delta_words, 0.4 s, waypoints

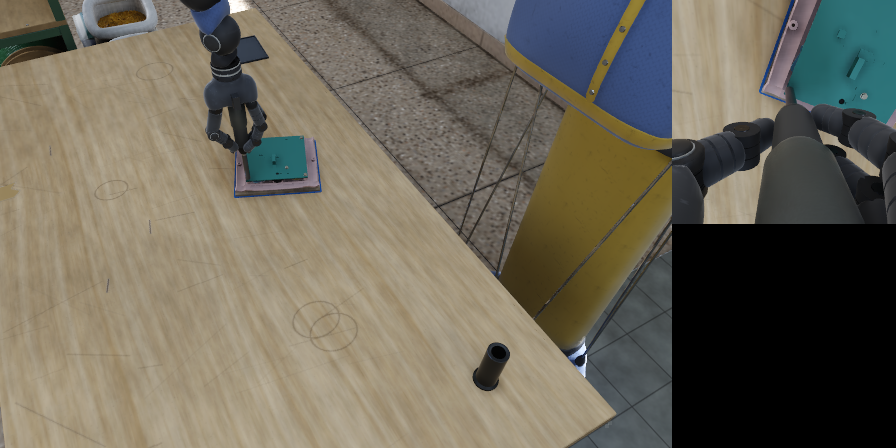R -212 779 934, 1 100 -1, 91 -1 41, 15, tips 0 -16 176, 15 29 177, -15 14 176. Base. Camera 1696, 1 75 66, 100 -1 0

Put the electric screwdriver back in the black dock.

R right 2 up 19 tipaway 1 close 14t500519492i500485496m500488496 B500500500
